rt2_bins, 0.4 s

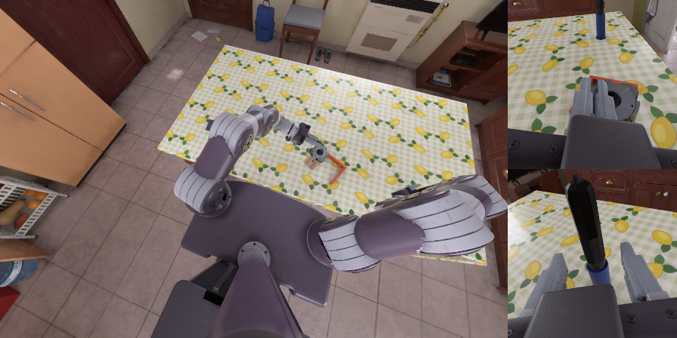R 390 -578 172, 63 -74 -24, -76 -65 0, 64. L 499 -130 153, -7 -98 -19, -96 12 -25, 6. Base. Camera -3 17 867, 35 13 -93, 35 -94 0

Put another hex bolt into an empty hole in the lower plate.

0 128 128 128 128 128 128 82 128 127 123 128 129 127 254 128 128 128
